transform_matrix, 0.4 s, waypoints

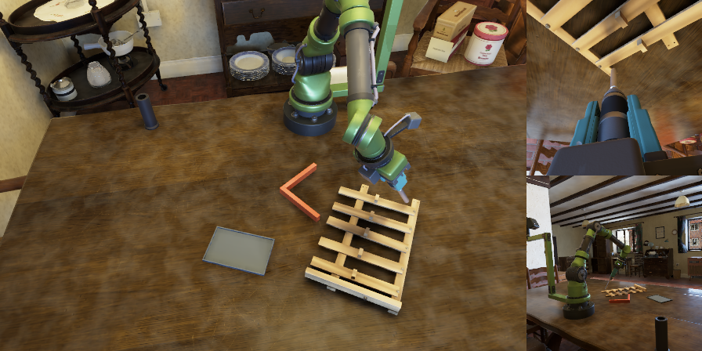R 407 84 910, -15 51 -85, -87 -47 -13, 29. Camera 884 -242 1508, -66 6 -74, 14 99 -4
matrix: 0.467 -0.872 -0.148 0.407 -0.720 -0.472 0.509 0.084 -0.514 -0.131 -0.848 0.910; gripper: 0.029

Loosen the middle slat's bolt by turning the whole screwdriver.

matrix: 0.645 -0.695 -0.320 0.397 -0.540 -0.709 0.453 0.083 -0.541 -0.120 -0.832 0.908; gripper: 0.000
